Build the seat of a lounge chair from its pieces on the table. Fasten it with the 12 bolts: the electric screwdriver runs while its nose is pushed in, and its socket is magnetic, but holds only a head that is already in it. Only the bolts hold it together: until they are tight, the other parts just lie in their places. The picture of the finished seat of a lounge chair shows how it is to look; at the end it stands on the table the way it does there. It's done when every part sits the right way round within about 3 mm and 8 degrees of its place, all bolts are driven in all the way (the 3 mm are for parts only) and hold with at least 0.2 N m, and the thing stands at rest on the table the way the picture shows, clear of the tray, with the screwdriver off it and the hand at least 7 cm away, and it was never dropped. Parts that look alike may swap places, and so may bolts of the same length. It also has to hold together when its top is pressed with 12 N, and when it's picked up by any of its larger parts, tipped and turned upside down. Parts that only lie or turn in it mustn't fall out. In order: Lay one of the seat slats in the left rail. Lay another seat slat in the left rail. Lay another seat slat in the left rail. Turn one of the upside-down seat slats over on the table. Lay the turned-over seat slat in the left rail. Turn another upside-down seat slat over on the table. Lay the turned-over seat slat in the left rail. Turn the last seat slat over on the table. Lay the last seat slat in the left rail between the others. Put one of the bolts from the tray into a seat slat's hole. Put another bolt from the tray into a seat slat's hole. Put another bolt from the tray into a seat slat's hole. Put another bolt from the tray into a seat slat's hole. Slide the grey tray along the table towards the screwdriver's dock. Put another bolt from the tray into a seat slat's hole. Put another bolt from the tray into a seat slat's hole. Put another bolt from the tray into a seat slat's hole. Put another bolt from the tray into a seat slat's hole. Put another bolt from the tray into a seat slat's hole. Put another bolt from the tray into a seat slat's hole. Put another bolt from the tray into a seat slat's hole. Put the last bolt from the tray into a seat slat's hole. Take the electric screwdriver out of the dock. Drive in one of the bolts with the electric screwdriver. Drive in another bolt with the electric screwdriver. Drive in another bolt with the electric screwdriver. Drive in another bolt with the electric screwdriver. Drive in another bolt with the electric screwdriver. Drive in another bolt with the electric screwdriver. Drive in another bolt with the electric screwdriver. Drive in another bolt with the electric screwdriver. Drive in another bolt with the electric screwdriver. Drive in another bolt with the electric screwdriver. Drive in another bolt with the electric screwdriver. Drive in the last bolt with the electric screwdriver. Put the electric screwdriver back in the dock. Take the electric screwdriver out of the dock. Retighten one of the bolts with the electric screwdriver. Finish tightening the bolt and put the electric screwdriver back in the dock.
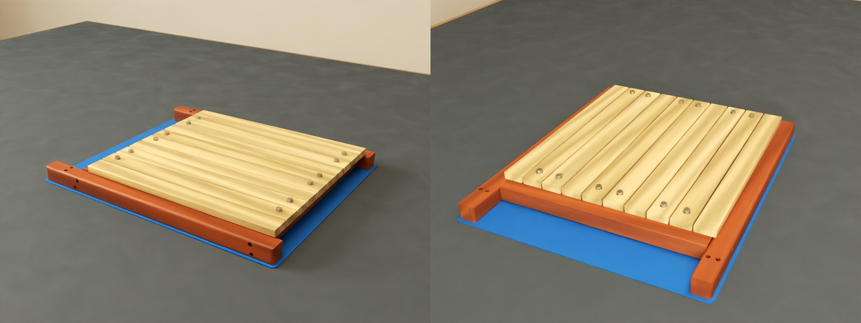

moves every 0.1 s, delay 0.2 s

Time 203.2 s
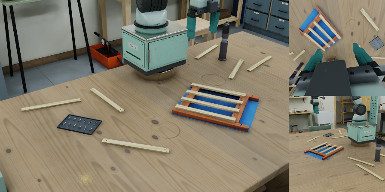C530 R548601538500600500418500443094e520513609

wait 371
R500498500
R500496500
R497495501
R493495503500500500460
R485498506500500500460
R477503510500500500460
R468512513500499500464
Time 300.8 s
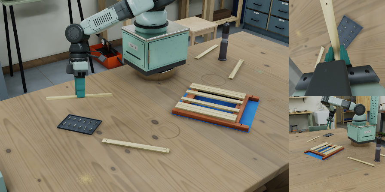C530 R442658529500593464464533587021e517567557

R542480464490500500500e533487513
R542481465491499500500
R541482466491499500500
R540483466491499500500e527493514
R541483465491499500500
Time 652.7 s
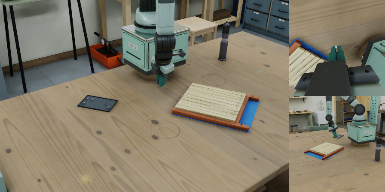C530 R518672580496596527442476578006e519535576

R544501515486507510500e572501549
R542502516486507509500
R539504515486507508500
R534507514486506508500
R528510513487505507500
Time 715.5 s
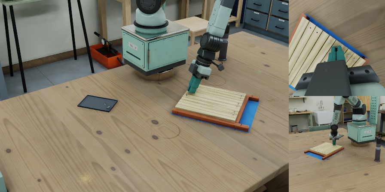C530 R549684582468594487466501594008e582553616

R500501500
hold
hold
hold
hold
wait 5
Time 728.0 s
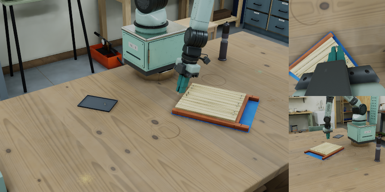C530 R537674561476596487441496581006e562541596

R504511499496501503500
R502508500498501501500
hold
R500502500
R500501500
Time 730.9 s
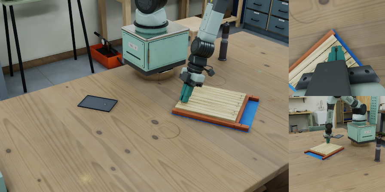C530 R539683561471594480443499582006e572552598

R501501501
R500502501
hold
R499501500
hold
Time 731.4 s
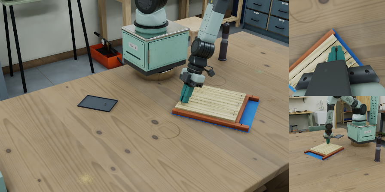C530 R539684561471594480443500582006e573553598

hold
hold
hold
hold
hold
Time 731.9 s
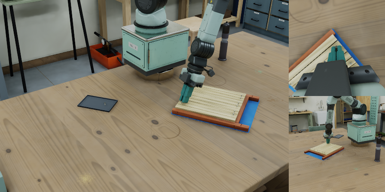C530 R539684561471594480443500582006e573553597

R500501500500500500514
R500501500500500500506
hold
hold
hold
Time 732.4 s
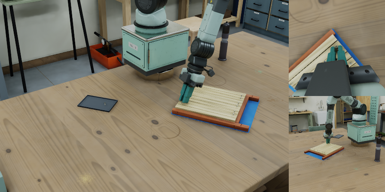C530 R539684561471594480443500582012e572553597

hold
hold
hold
hold
hold
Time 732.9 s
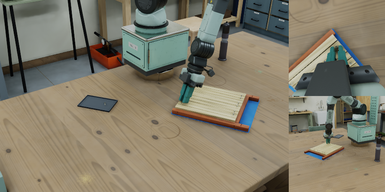C530 R539684561471594480443500582012e572553597

hold
hold
hold
hold
hold
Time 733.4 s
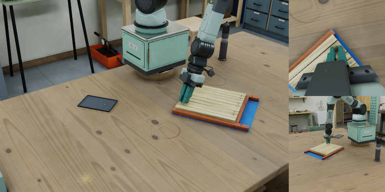C530 R539684561471594480443500582012e572553597

hold
hold
hold
hold
hold
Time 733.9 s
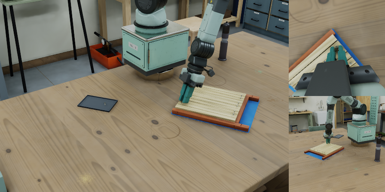C530 R539684561471594480443500582012e572553597

hold
hold
hold
hold
hold
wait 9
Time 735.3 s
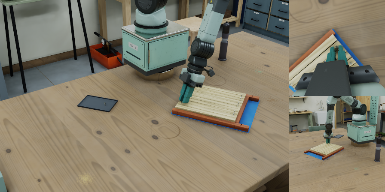C530 R539684561471594480443500582012e572553597

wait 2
R500500500
R499497500
R499492499500501500500
R499487497499503500500
R497482492498506499500
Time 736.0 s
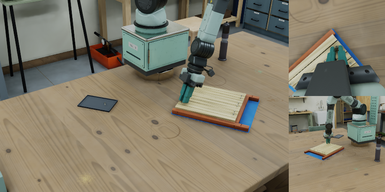C530 R539683562471594480443500582012e572552598

R494479486497509498500
R489478479496513497500e491487501
R485478474495517496520
R481480470495518496500
R476483467494519496500
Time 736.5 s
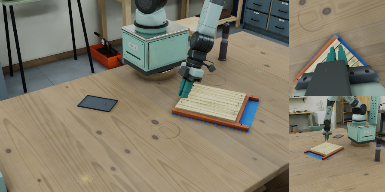C530 R536674556471594480454504589012e569546600

R472487469494519497500
R468489470494519497500
R465491472494518496500
R462493475494518495500
R462495480493518495500
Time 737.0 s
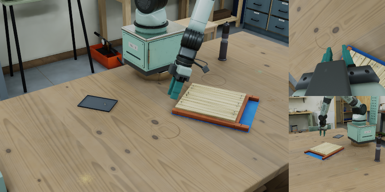C530 R521665539470594481490517598032e559543590

R463497483492517494500
R465498487490515493500
R466499490489513492500
R469500494489511491500
R472500496489510491500e413483489
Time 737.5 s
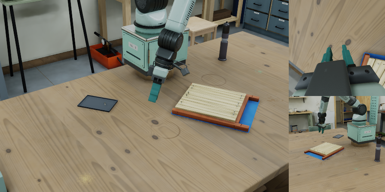C530 R504664531474594477519528594032e543540581

R474500498488509490500e416490495
R474501500488509489500
R473503502488509488500
R471503505488510488500
R472504508488510487500
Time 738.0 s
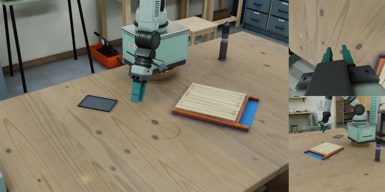C530 R488664529485590460543542579032e494534578

R473504510488510486500
R473505512488510485500
R476506514489509486500
R476507517490509485500
R478507518490509485500e439529539
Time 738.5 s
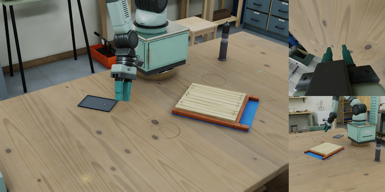C530 R475666534496582443566545560032e456542589

R479507519490509484500
R481507521490508484500
R482508523490507484500
R485507524490507484500
R486508525491507483500e465544569
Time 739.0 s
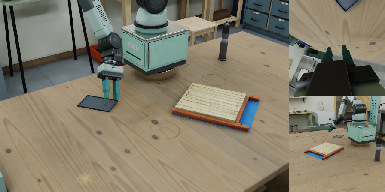C530 R464669544507570429585533541032e428559614

R488508525491506483500
R489510526492506484500
R491511528493506484500
R494513526494504486500
R495515524496503490500
